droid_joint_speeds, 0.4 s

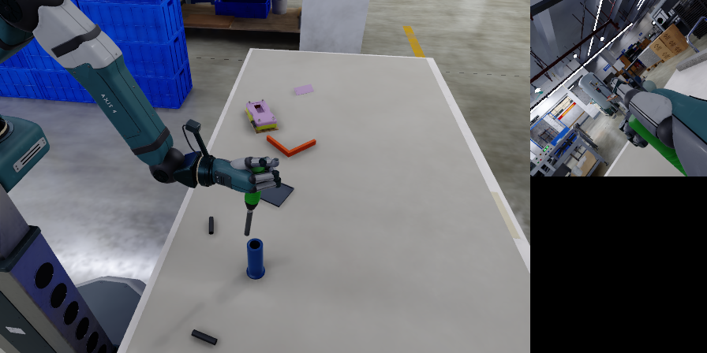R joints 94 49 108 -67 90, 42 -688 1091, 54 -84 0, -84 -54 0, 0, tips 67 95 80, 22 47 79, 5 46 78. Torso joints 710. Base. Camera -518 -729 1551, 74 10 -66, 13 -99 0

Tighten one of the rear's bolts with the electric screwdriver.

[-0.24, -0.06, 0.18, -0.15, -0.06, 1.00, 0.000, 0.000, 0.000, 0.000, 0.000, 0.000, 0.000, 0.000, 0.000, 0.000, 0.000, 0.000, 0.000]
